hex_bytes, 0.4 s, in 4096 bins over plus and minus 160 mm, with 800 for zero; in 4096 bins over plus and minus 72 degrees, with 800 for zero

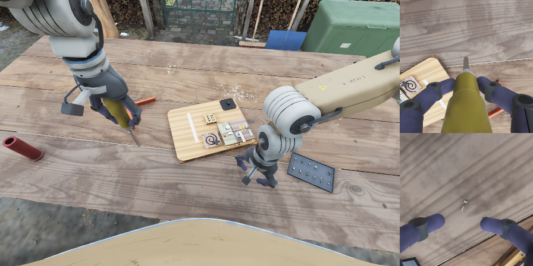R 166 541 187, 0 100 1, -72 -1 69, 40, tips 0 -33 134, 0 23 131. L -184 325 246, -1 100 0, -98 -1 19, 22, tips 0 19 146, 0 -19 146. Base. Head 0 57. Camera 580, 0 84 54, 100 0 0

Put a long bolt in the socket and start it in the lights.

8097EA91F7BB7FD918D228008458038007CE802800800800800800800F18800800800800800800800800800800800
